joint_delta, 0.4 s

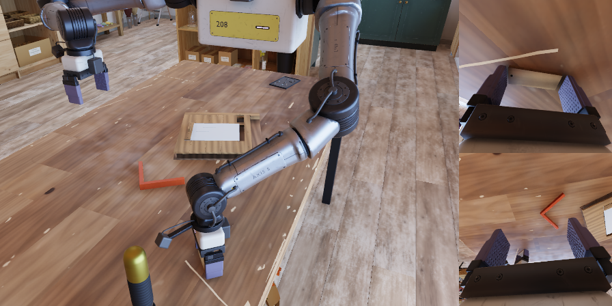R joints 59 69 -64 128 -100 94 -34, 394 -320 289, 1 0 -100, -100 0 -1, 94. L joints 61 16 -96 61 71 -66 0, 571 99 17, 0 0 -100, -78 -63 0, 85. Torso joints 415. Base. Camera 1113 369 650, -80 -32 -51, -37 93 0

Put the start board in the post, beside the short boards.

L500500500500500500500495 B500500500
